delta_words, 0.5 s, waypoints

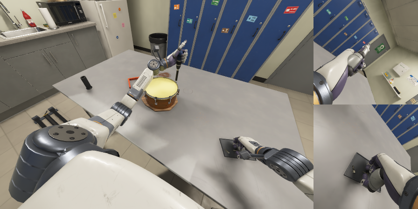R 403 554 186, 0 100 0, 16 0 99, 5, tips 17 33 107, 18 62 108, 6 43 74, -10 40 66, -21 39 60. L 194 250 606, 95 -12 -30, -27 17 -95, 0, tips 66 -95 80, 21 -39 72, 5 -38 70, -11 -35 68, -28 -39 70. Base. Head 32 48. Camera 564, 0 74 67, 100 0 0

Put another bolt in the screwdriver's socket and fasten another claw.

R right 0 close 1t500501499i500500500m500500500r500500500l500500500 L right 1 down 4 near 1 tipaway 0t498499500i501500496m500498496r500498496l500499499 B500500500
